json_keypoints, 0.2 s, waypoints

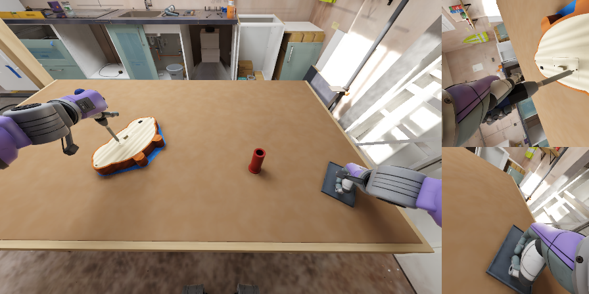R 411 -399 770, 0 1 -100, 83 -56 0, 0, tips 18 36 106, 19 56 107, 7 44 73, -10 41 65. L 608 439 954, 60 71 -37, -76 65 4, 0, tips 64 -97 79, 21 -30 74, 5 -28 62, -11 -27 54. Base. Head 0 50. Camera 181 0 1249, 64 0 -77, 0 -100 0
{"right": {"points": [410.8, -399.9, 890.5, 402.5, -393.5, 770.5, 419.1, -404.6, 770.4], "thumb": [17.6, 36.3, 106.0], "index": [18.7, 56.3, 107.4], "middle": [6.7, 43.8, 72.8], "ring": [-9.9, 40.5, 65.1]}, "left": {"points": [536.2, 353.7, 998.1, 600.3, 445.8, 954.3, 615.4, 432.7, 953.5], "thumb": [63.8, -96.8, 78.9], "index": [20.6, -29.9, 74.4], "middle": [5.2, -27.7, 61.9], "ring": [-11.0, -26.8, 53.8]}, "base": [0.0, 0.0, 0.000], "head": [0.000, 0.871]}

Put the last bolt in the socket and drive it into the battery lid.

{"right": {"points": [411.7, -397.8, 882.5, 402.1, -390.5, 762.5, 421.5, -403.6, 762.4], "thumb": [17.6, 33.3, 106.1], "index": [18.4, 59.9, 107.5], "middle": [5.7, 43.8, 74.1], "ring": [-9.9, 40.6, 65.7]}, "left": {"points": [534.9, 353.9, 996.9, 598.8, 445.8, 952.6, 614.2, 432.5, 951.9], "thumb": [64.0, -96.2, 79.4], "index": [21.2, -31.3, 67.4], "middle": [5.3, -31.1, 58.3], "ring": [-11.2, -30.0, 50.5]}, "base": [0.0, -0.2, 0.000]}
